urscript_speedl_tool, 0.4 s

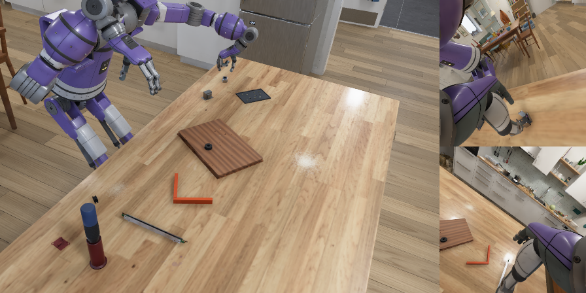R -186 541 965, 1 100 0, 91 -1 -42, 96, tips 15 -12 123, 21 106 124, 4 106 125, -13 107 122. L 98 887 1780, 0 100 0, 100 0 -1, 27, tips 14 -17 124, 15 -76 125, 6 -43 74, -10 -40 66. Base. Camera 1717, 5 62 79, 100 -8 0

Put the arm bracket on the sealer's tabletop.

speedl(in_tool([0.000, 0.000, 0.000, 0.00, 0.00, 0.00]), a=5) # right
rq_move(0) # right
set_thumb([0.000, 0.000, 0.000]) # right
set_index([0.000, 0.000, 0.000]) # right
set_middle([0.000, 0.000, 0.000]) # right
set_ring([0.000, 0.000, 0.000]) # right
speedl(in_tool([-0.004, 0.002, 0.076, 0.00, 0.00, 0.02]), a=5) # left
rq_move(182) # left
set_thumb([0.000, 0.000, 0.000]) # left
set_index([0.000, 0.000, 0.000]) # left
set_middle([0.000, 0.000, 0.000]) # left
set_ring([0.000, 0.000, 0.000]) # left
set_base([0.000, 0.000, 0.000])
